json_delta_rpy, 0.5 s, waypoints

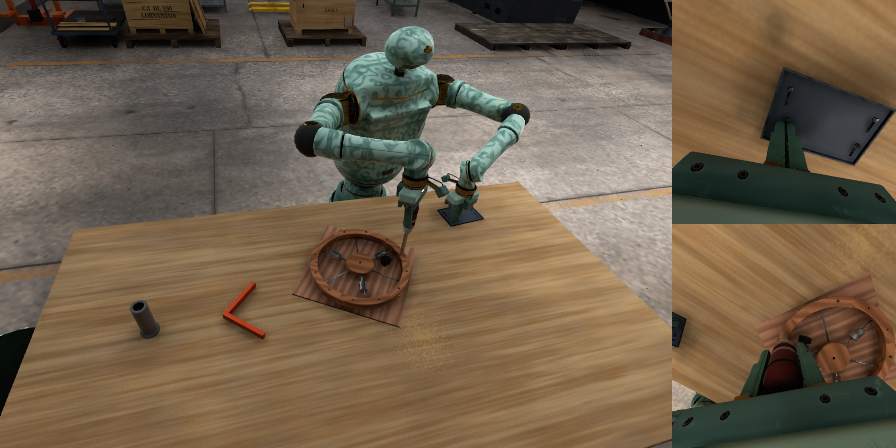R 561 -239 943, 11 6 -99, 50 -87 0, 35. L 492 68 775, 0 0 -100, 6 100 0, 2. Base. Camera 1128 -873 1631, -62 41 -66, 50 86 6

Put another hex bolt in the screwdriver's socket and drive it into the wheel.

{"right": {"position": {"x": 5.1, "y": 0.8, "z": -3.6}, "rotation": {"roll": -0.5, "pitch": 1.8, "yaw": 0.0}, "grip": 0.22}, "left": {"position": {"x": 0.4, "y": -0.1, "z": -0.5}, "rotation": {"roll": -0.1, "pitch": 0.0, "yaw": 0.0}, "grip": 0.00}}
